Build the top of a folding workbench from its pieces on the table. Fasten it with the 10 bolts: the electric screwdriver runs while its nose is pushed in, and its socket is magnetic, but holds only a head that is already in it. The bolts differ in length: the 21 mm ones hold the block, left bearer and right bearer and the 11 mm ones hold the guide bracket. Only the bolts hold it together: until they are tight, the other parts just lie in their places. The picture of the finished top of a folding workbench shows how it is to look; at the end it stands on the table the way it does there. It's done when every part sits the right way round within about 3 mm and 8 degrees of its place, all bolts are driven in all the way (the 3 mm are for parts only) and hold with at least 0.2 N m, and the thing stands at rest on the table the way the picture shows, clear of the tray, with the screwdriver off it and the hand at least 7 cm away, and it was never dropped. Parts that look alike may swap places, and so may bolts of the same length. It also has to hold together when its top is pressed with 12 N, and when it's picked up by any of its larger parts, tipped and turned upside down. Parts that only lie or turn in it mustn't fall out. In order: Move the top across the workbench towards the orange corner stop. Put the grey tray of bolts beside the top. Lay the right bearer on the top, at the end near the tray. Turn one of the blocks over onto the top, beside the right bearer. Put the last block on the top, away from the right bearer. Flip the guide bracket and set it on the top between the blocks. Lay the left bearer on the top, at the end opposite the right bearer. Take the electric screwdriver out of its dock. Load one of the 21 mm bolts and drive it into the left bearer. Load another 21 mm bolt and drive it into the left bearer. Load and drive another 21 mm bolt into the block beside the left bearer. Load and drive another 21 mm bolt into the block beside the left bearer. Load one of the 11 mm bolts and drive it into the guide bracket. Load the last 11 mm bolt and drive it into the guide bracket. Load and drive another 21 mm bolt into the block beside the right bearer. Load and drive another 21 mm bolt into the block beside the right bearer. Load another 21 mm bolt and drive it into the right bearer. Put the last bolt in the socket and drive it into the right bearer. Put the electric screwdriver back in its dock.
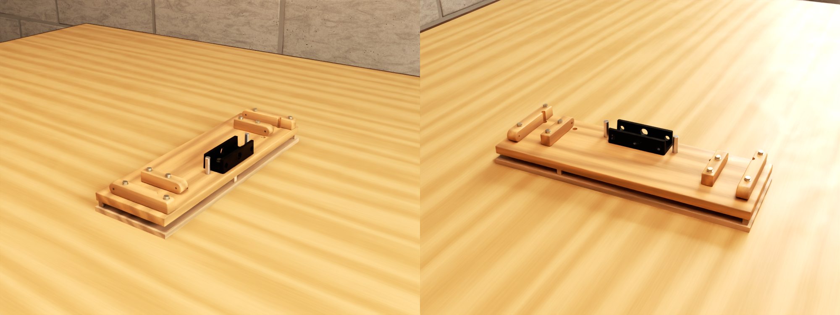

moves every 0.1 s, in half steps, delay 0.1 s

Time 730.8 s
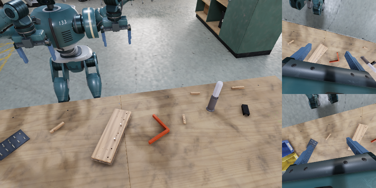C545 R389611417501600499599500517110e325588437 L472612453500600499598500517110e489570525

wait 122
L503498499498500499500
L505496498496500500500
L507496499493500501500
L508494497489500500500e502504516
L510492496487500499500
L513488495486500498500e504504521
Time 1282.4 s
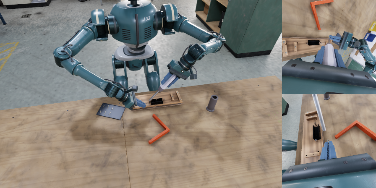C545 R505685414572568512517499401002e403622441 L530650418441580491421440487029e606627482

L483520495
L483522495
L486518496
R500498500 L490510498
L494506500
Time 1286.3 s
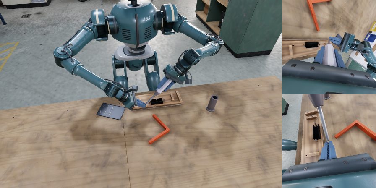C545 R505685414572569512517499401002e403621441 L526656417441580491421440487029e604630480

L491510501
L489512500
L487512499
L489510500
hold
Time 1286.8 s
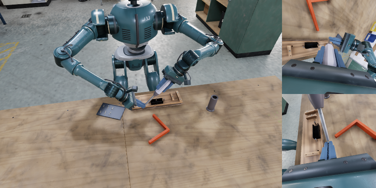C545 R505686414571569512517499401002e403621441 L524657417440580491421440487029e603630479

L493502501
L495498502
R504494502501500498500 L499496502
L502494501
L502494501
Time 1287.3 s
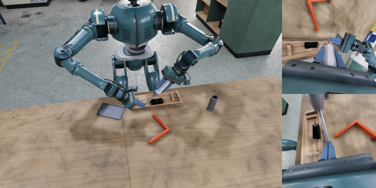C545 R505685414572569512517499401001e403621441 L524657417441580491421440487029e603630480

hold
hold
hold
hold
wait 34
R502502501500500500515
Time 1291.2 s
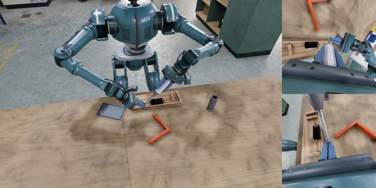C545 R505684414572568512517499401002e403621441 L525657417441580491421440487029e603630480

R502502501500500500511
hold
hold
R498500499
R494496500 L502496501
R489492500 L504492500
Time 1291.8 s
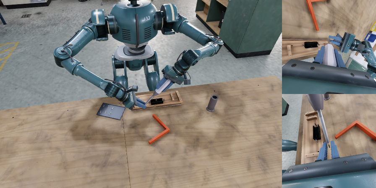C545 R505685414572568512517499401013e403621441 L524657417441580491421440487029e603630480

R486486498 L508486501
R484484497 L510484502
R485486500 L509486504
R488490502500500500497 L507488503501500498500
R501496509500496500500 L511492511500500494500
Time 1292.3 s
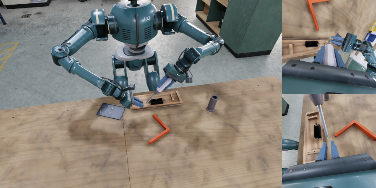C545 R502681414572568512517499401013e399620443 L526654417441580491421440487029e604628480

R513502521499492502496 L517492522502500486500
R529510538498488504504 L528488542505500474500
R543512553498482506490 L538482559507500464500
R555514566497476507500 L547480574509500454500
R561516578497474507500 L554480583509500447500
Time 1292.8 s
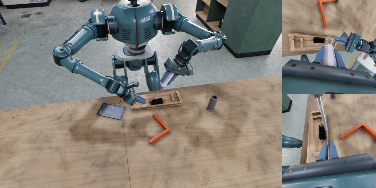C545 R508683423568571519527499404000e407619439 L533651428460591494410459485029e607620482

R563518583498472506500 L553482581508500449500
R563518583498472504500e571500480 L546490571508500456500
R558522574498474504500 L535502552507500468500
R551524565498476504500 L523512533505500478500e503480503
R538528549499482502500 L512516518
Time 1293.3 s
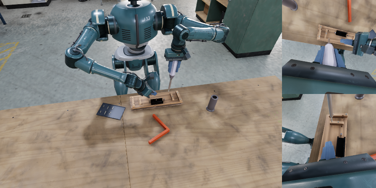C545 R524688443559574533550498414000e424620435 L545649445497600499401497483029e609613483

R525528532500488500500 L503516508502500496500e504488506
R513526516500494500500 L499514502
R506520507 L499504497
R502512501 L500500500
R500508500
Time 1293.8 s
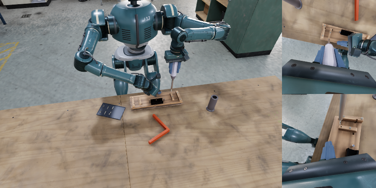C545 R529694450555575537557499418000e429624435 L545652446500600501401500483029e609612484

hold
hold
hold
hold
hold
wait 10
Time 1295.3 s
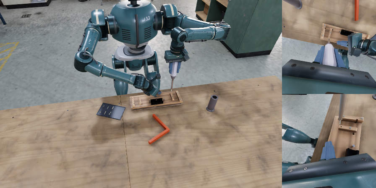C545 R529694450556574537557498418000e429624435 L546652447500600501401500483029e609612484

hold
hold
hold
hold
hold
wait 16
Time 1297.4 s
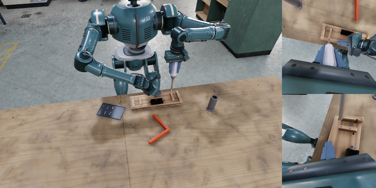C545 R529694450556574537557498418000e429624435 L546652447500600501401500483029e609612484

hold
hold
hold
hold
hold
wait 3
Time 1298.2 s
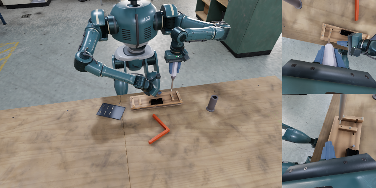C545 R529694450556574537557498418000e429624435 L546652447500600501401500483029e609612484

L501500498
L502502496
L500504494
L500506494
L500506496
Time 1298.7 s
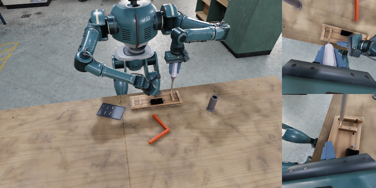C545 R529694450556574537557498418000e429624435 L546653446500600501401500483029e609612484

L501506498
L501504498
L500504500
L500504500
L501504498
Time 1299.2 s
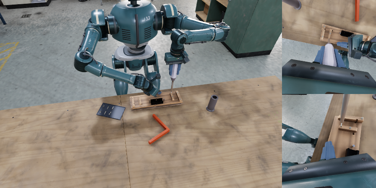C545 R529694450556574537557498418000e429624435 L546655445500600501401500483029e609613484

L501504498
L500504500
L500504500
L500502500
hold
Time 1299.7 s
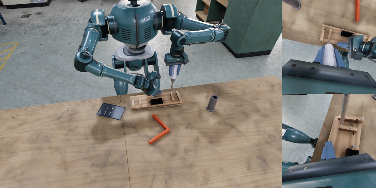C545 R529694450556574537557498418000e429624435 L546656445500600500401500483029e609614484

L500500500
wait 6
L500502500
L500506500
L500508500
L500506500
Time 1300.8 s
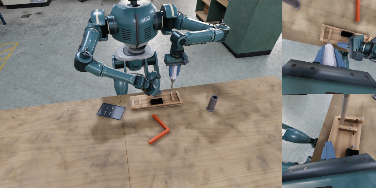C545 R529694450556574537557498418000e429624435 L546657445500600500401500483029e609614484

L500506500
L500506500
L500506500
L500506500
L500508500
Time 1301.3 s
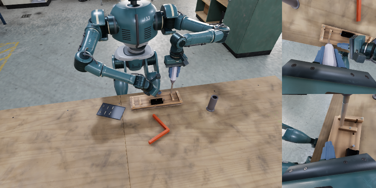C545 R529694450556574537557498418000e429624435 L546659445500600500401500483029e609615484

hold
hold
L500506500
L500508500
hold
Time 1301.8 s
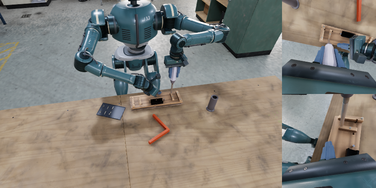C545 R529694450556574537557498418000e429624435 L546659445500600500401500483029e609615484

L500508500
hold
L500508500
hold
L500508500
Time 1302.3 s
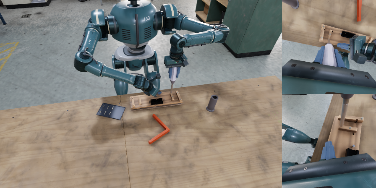C545 R529694450556574537557498418000e429624435 L546660445500600500401500483029e609615484

hold
L500508500
hold
L500510500
hold
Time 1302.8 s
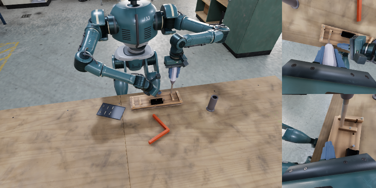C545 R529694450556574537557498418000e429624435 L546660445500600500401500483029e609615484

hold
hold
hold
hold
hold
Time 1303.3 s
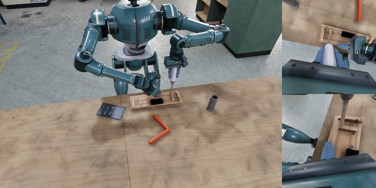C545 R529694450556574537557498418000e429624435 L546660445500600500401500483029e609615484

L500508500
L500510500
hold
hold
hold
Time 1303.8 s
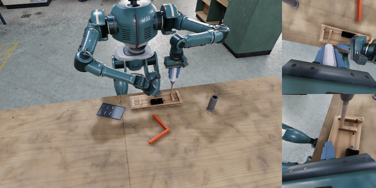C545 R529694450556574537557498418000e429624435 L546661445500600500401500483029e609616484

hold
hold
hold
L500510500
hold
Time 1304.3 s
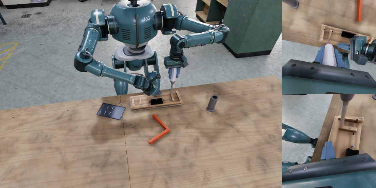C545 R529694450556574537557498418000e429624435 L546661445500600500401500483029e609616484

hold
hold
hold
hold
hold
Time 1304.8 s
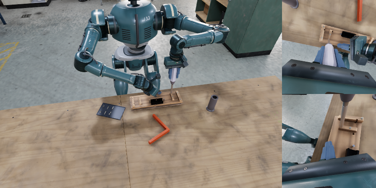C545 R529694450556574537557498418000e429624435 L546661445500600500401500483029e609616484

hold
L502510501
hold
L500508500
L500508500
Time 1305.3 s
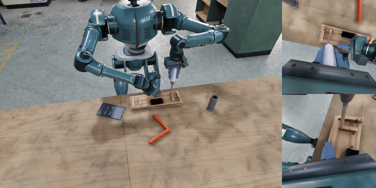C545 R529694450556574537557498418000e429624435 L546661445500600500401500483029e610616484

hold
hold
hold
L500510500
hold
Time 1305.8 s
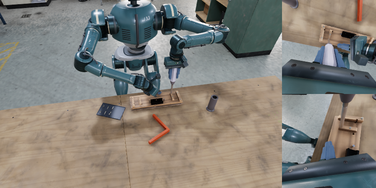C545 R529694450556574537557498418000e429624435 L546661445500600500401500483029e609616484

hold
hold
hold
hold
Le483600495
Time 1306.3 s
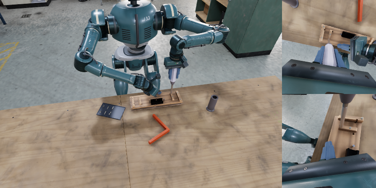C545 R529694450556574537557498418000e429624435 L546661445500600500402500482029e609616484

hold
hold
hold
hold
hold
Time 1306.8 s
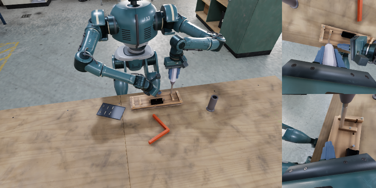C545 R529694450556574537557498418000e429624435 L546661445500600500401500483029e607628483

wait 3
L500506500
L500502500e504492502
L500496500
L500492500e504480500
L500484500
L502474501e504472500
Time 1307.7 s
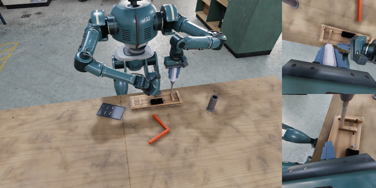C545 R529694450556574537557499418000e429625435 L546660445500600500401500483029e608625483

L500472500
L501478498e503472499
R500502500 L496484490500500506500
R500496500 L490490476498500514500
R494484500502504505500 L481488457495500528500
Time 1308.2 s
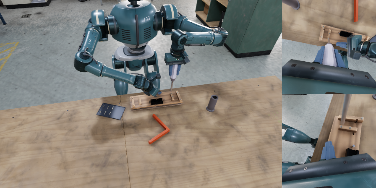C545 R529694450555575537557499418000e429624435 L545655443495600500402495483029e608620483

R484474496505512509500 L471482440491498542500
R468472493510522517500 L462478425491498553500
R454474491514530523506 L456478414489500558500
R439478490517540531500 L457480421488500554500
R430482486520548535500e471424507 L464484435490500544500
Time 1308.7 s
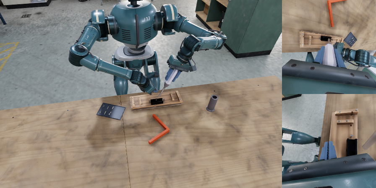C545 R520687448550580533536516408002e424612435 L535650424453588493414452485029e607627483

R426484486519552536500 L474492459495500528500
R425484488518554536505 L481500477498500514500
R425486488516556535500 L489504491500500506500
R424486485516556535500 L494504498
R424488485515558532500e467454521 L497502501
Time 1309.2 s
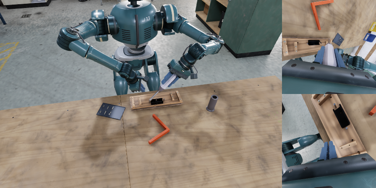C545 R500683444538589524480533408004e417592439 L531650418441580491421440486029e605630481

R424492485513558531500e454476522
R422498485511560531500e448496520
R420504484507560529504e444508520
R422510485505560528500e442516519
R421516486504562526500e445526518
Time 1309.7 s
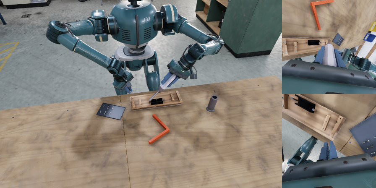C545 R479683440524596515428528437006e403591445 L530650418441580491421440486029e605630481

R424520485503562525500e444534520
R424522485501564524503e445542522
R423524487501564524500e444548524
R425520483498564521500e445548529
R426520484496560520500
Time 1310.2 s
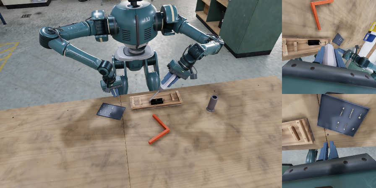C545 R459689436510599506401511488008e387602451 L530650418441580491421440486029e605630481

R432522487495558517500
R445520488494548515500e474520520
R458522491495534511500 Le503494503
R474520495498520506500e485524509
R488514497499510502500
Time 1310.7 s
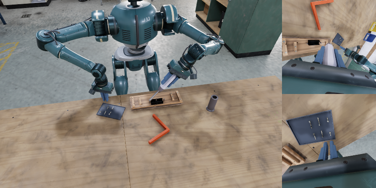C545 R445694433500600500403500525008e381607456 L530649418441580491421440486029e605629481

R496510500
R500504500
hold
R499500502
hold
hold
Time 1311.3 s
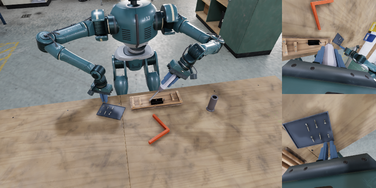C545 R445695433500600500404500526008e381608456 L530650418441580491421440486029e605629482

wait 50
R499504497
R497510492
R496518490
R495522487
R496522490
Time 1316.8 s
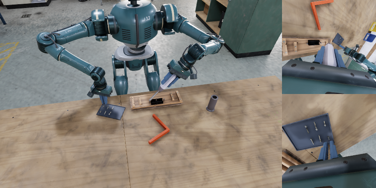C545 R444699431500600501404500526008e381610455 L530650418441580491421440486029e605629482

R498520495
R499514497
R501508498
hold
hold
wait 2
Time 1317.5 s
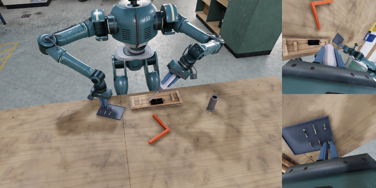C545 R444701430500600501404500526008e382611454 L530650418441580491421440486029e605629482

hold
hold
hold
R500504500498500499492
hold
R500504500500500500500
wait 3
